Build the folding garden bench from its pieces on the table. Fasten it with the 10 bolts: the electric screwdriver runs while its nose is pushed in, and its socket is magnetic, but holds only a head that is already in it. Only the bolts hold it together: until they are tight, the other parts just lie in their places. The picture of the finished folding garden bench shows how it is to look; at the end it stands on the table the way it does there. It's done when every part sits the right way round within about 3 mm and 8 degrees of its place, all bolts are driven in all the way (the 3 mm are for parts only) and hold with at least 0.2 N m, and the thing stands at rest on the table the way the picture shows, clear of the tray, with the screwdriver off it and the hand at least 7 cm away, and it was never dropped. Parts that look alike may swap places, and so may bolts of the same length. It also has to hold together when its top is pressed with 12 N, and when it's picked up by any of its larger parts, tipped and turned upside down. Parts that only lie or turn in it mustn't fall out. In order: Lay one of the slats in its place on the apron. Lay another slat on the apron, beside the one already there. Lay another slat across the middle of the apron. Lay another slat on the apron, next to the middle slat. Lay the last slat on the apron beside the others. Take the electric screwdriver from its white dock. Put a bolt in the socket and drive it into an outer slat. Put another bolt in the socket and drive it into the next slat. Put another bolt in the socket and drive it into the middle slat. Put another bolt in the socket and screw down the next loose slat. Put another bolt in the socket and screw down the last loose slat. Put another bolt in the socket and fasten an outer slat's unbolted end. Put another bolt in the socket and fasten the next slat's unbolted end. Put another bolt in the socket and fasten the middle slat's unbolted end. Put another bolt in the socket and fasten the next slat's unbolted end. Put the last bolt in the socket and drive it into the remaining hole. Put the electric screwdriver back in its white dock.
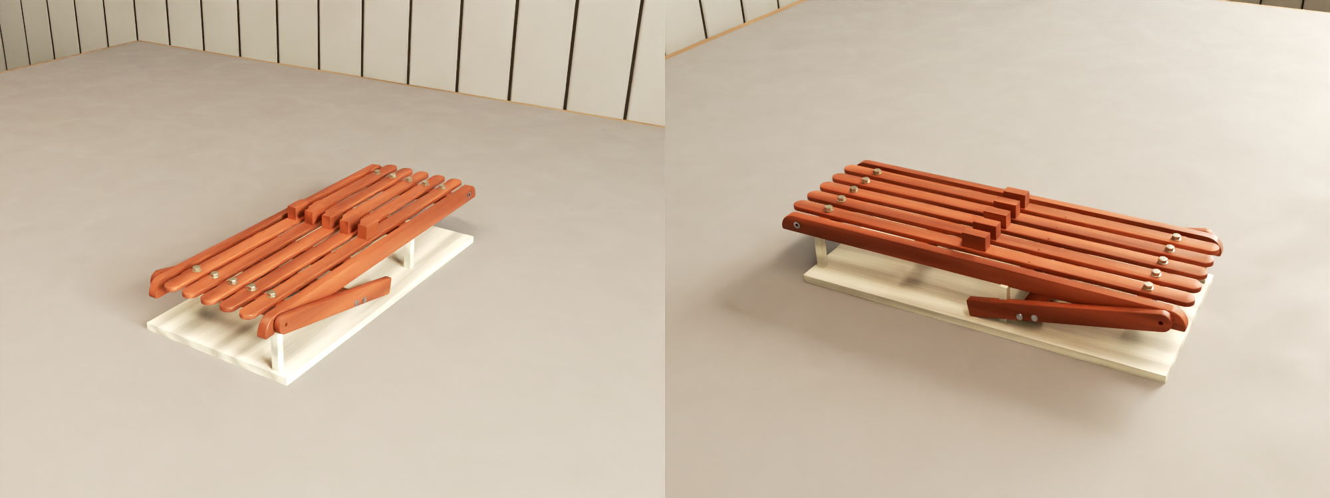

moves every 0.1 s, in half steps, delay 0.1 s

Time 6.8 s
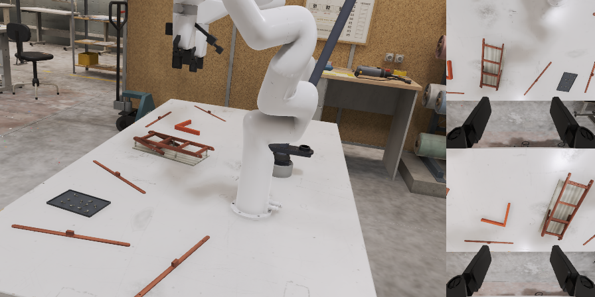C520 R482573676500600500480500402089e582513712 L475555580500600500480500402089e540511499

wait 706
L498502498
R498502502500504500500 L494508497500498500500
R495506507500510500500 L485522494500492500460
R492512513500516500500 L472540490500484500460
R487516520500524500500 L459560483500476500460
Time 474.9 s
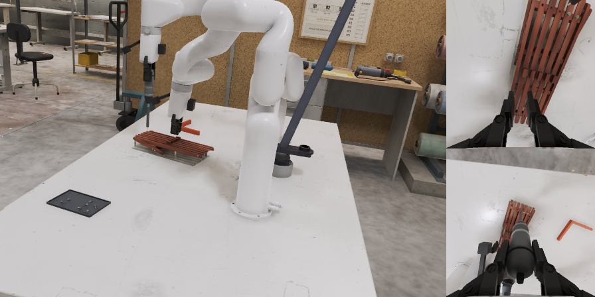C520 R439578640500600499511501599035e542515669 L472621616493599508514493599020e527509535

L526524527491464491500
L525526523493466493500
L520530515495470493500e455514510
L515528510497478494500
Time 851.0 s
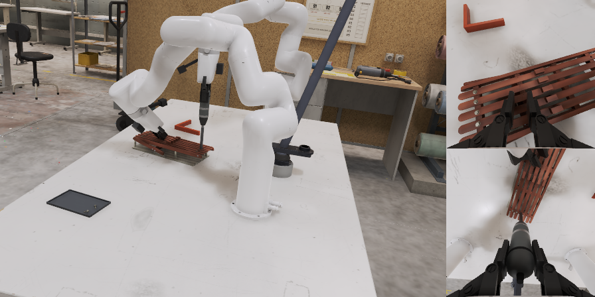C520 R495587613501600499511501599035e571507687 L455632630548570552573501431020e503527559

hold
hold
hold
R500510502
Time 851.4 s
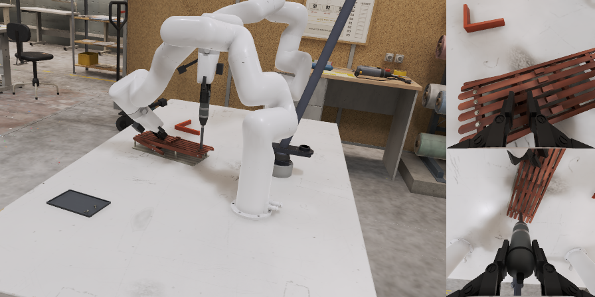C520 R495587613501600499511501599035e571507687 L455632630548570552573501431020e503527559

hold
hold
hold
R500510500
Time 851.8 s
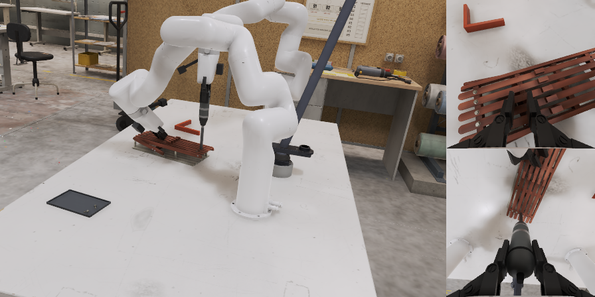C520 R495587613500600499510501600036e571507687 L455632630548570552573501431020e503527559

hold
hold
R500508502
R500500502
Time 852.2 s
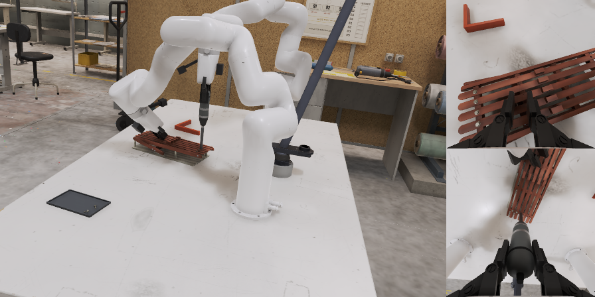C520 R495587613500600499511501599036e571507687 L455632630548570552573501431020e503527559

R500494502
R500494502
hold
hold
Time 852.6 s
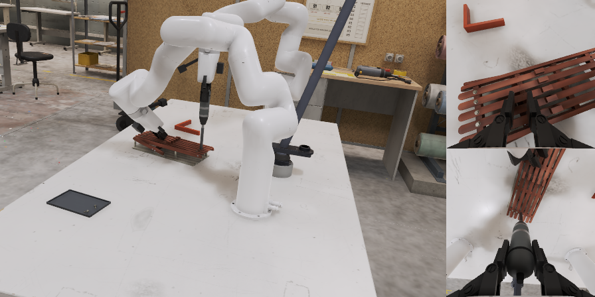C520 R495586614500600498511502599036e572507688 L455632630548570552573501431020e503527559

hold
hold
hold
hold
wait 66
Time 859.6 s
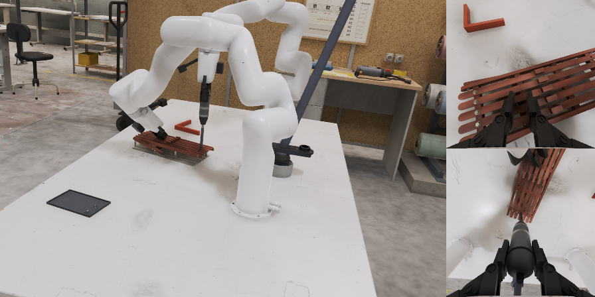C520 R495586614500600498511502599036e571507687 L455632630548570552573501431020e503527559

hold
hold
hold
hold
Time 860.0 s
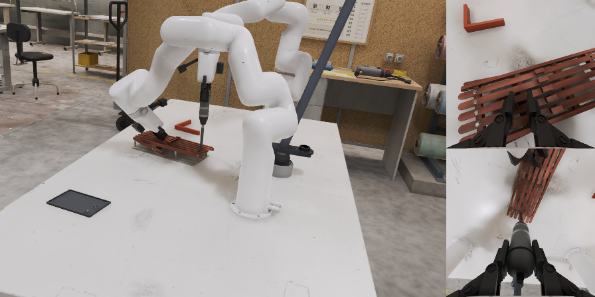C520 R495586614500600498511502599036e571507687 L455632630548570552573501431020e503527559

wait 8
R500498500
R500492500
R500488500
R500486498 L503510495
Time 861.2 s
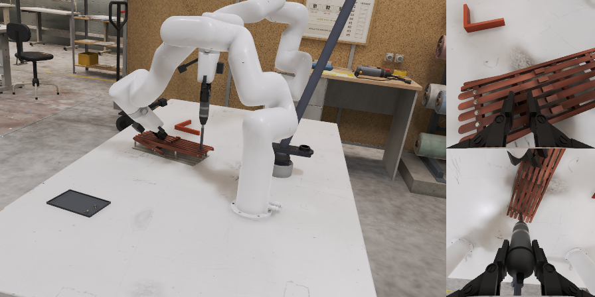C520 R495585614500600498511502599036e572507688 L455632630548570552573501431020e503527559

L503504495
R500500500 L503488492498498500500
L500472484496496503500
R500494500 L492454469493492505500
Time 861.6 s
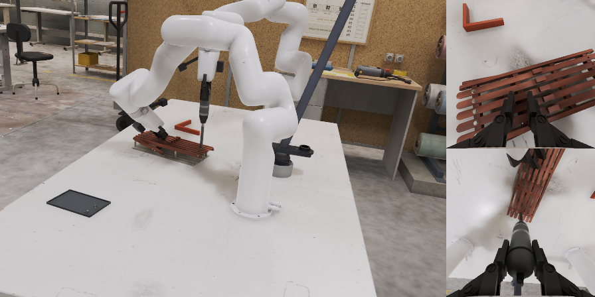C520 R495585613500600499511501599036e571507687 L455629628547571552574500433020e505525558

R500488500 L487450449489486508490
R498474498 L482458426483480510500
R493460495 L479466408481476511500
R480444489 L478480396479474511500
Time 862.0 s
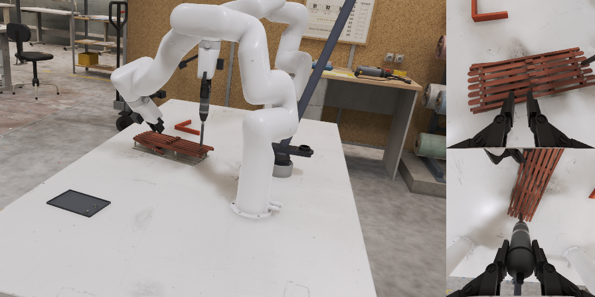C520 R494579613500600498511502599036e571507687 L451620611533581549584499446009e514516547

R469436480 L476490394477476509500
R456436474494500501500 L476494394477476509500
R451446468488500502500 L475496392477474509500
R449456469480500503500 L475500388477474507500
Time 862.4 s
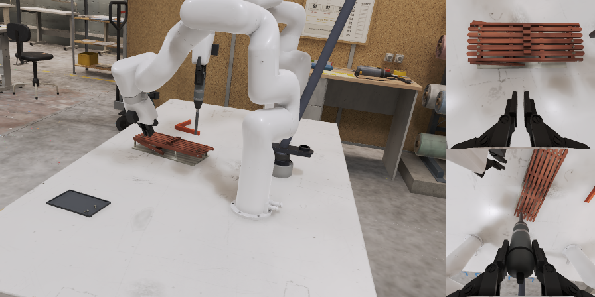C520 R486568608500600494511506599036e567507682 L447619591520589541592497461010e521510536

R455466468472500504500 L475502392476476505500
R456474472466500505500 L475506390475474505500
R460478471462500503500 L475506390475474505500
R464480471460500505500 L475508392476476503500
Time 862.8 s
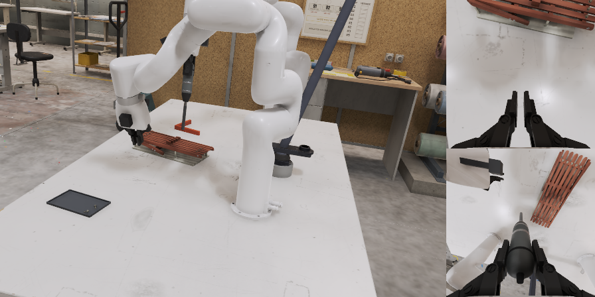C520 R477562601498596472510528596036e565508681 L442619568510595529598496479010e525509529

R461482469460502505500 L473510389474474502500
R463486469462502505500 L475512392474474500500
R467494468464500505500 L475512392476474499500
R472502470466500505500 L475516388476474499500
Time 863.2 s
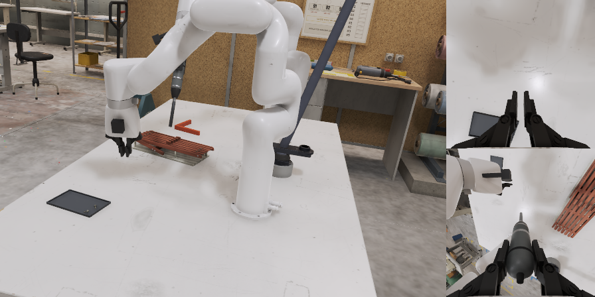C520 R470559594495585448509553585036e564508682 L436622544506599513600494499010e525509527

R478508471472500504500 L477520392475476497500
R485512478480502503500 L477524390475474495500e465510527
R492510485488502502500 L479526390475474495500
R497506492 L480530398475476495500
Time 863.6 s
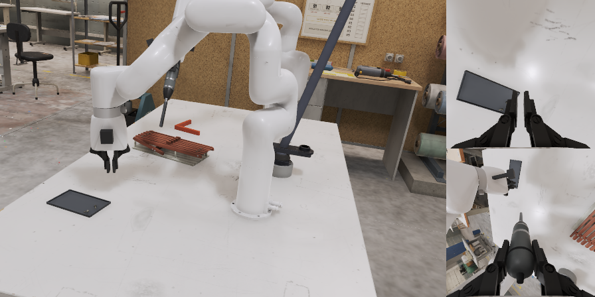C520 R466561589493576436508565576036e563508680 L432626521508600497598493519010e518511532

R501504494 L481538402477474493500
L485546421481478493500
L488550439483482494500e439538539
L493544465490490497500
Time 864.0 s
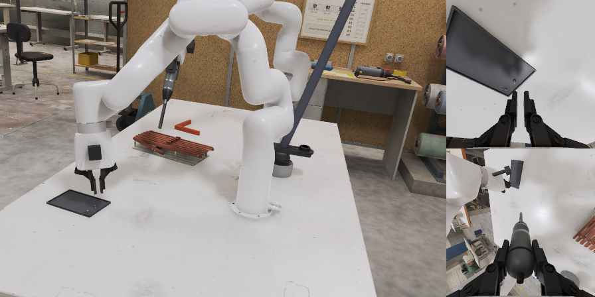C520 R466562588493576436508565576036e563508680 L428637503515598484593492537010e505517539

L495534480494494499500
L499520490
R500498502498500500500 L500512502498500500500
hold
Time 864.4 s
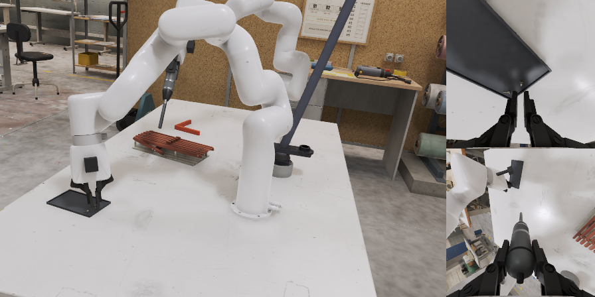C520 R466562588493576436508565576036e563508680 L428641501516597482592492539010e500521541

hold
hold
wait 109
L500500500500502500500
L500504502500506500500
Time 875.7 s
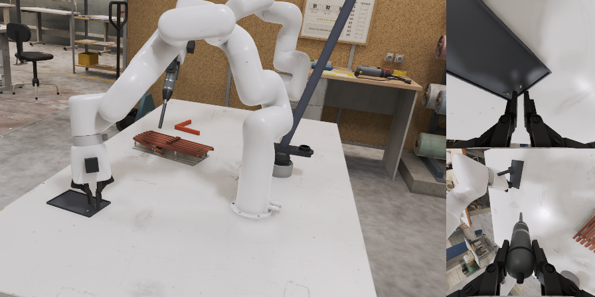C520 R466562589493576435508565575036e563508680 L428641501515597482592492538010e500520541

L501506504500506500500
L501508504
L500508500
L500508500
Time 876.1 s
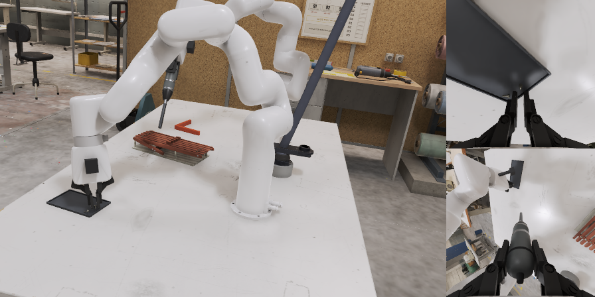C520 R466562589493576435508565575036e563508680 L428642502515597482593492536010e500521542

L500506500
L500506500
hold
hold
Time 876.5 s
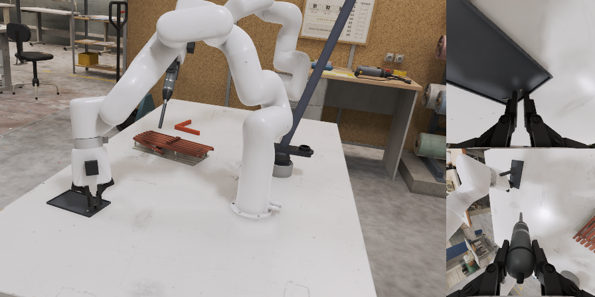C520 R466562589493576435508565576036e563508680 L428643502515597481593492536010e499521542

L500502500
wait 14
L500502500500500500495
L500502500500500500495
L500502500500500500495
hold
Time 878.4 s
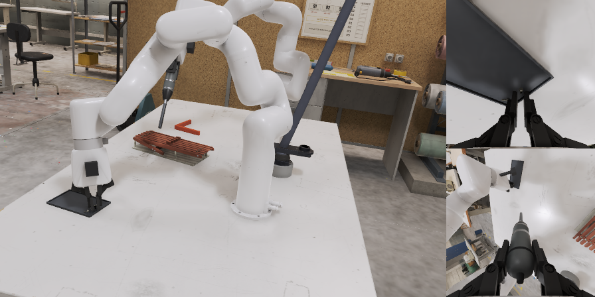C520 R466562589493576435508565575036e563508680 L428644502515597482593492536006e499521542

L500500500500500500494
hold
hold
hold
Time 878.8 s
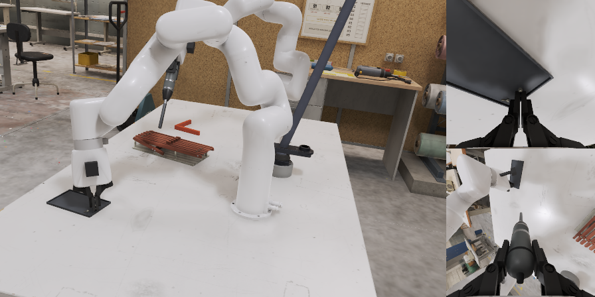C520 R466562589493576435508565575036e563508680 L428644502515597482593492536001e499521542

hold
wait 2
L500498500
L500496500
L500492500
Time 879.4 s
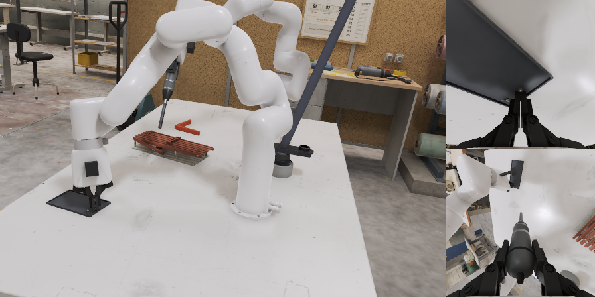C520 R466562589493576435508565575036e563508680 L428643502515597482593492536001e499521542

L500490500
L500486500
L500488500
L500490502
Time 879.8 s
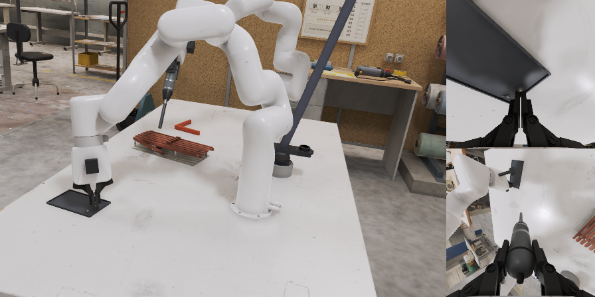C520 R466562589493576435508565575036e563508680 L428641502515597482593492536001e501520541

L500496502
hold
hold
hold
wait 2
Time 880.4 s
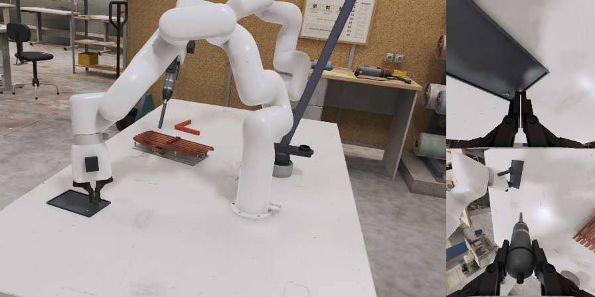C520 R466562589493576435508565575036e563508680 L428640502515597482593492536001e501520541

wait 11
L500496500
L500494500
L503480504503502504500
L507464507507506505500
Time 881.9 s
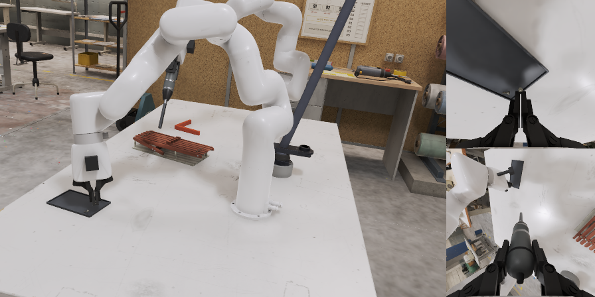C520 R466562588493576435508565576036e563508680 L429639502514597482593493535001e503519540

L512444515514510510500
L524430525518512512500
L531422536522514515500
L543426547526516517500
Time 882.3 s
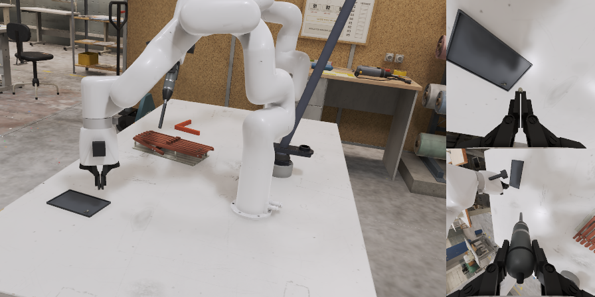C520 R466562589493576435508565575036e563508680 L434623509502600496597499525001e520510527

L552436556526518517500
L555444565528518516500
L562454572528518514500
L565468574528518512500e602534418
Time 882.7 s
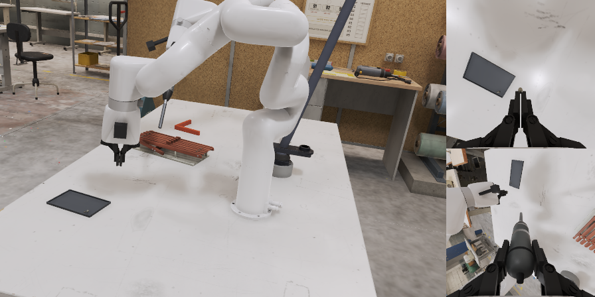C520 R466562589493576435508565575036e563508680 L444613521492599513599506514001e546510506

L565476578530518512500
L563486580530518510500
L557488577528516510500
L546488572525514509500
